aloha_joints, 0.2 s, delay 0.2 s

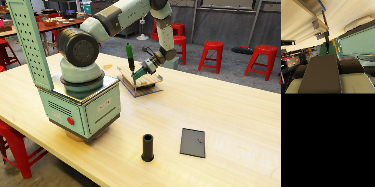R joints 22 60 10 97 17 74 26, 347 -30 121, -60 57 -56, -74 -66 12, 11. Camera -430 -567 579, 72 46 -51, 54 -84 -1
[0.384, 1.055, 0.173, 1.692, 0.294, 1.289, 0.457, 0.11]

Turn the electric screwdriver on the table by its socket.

[0.386, 1.057, 0.173, 1.691, 0.295, 1.290, 0.454, 0.00]
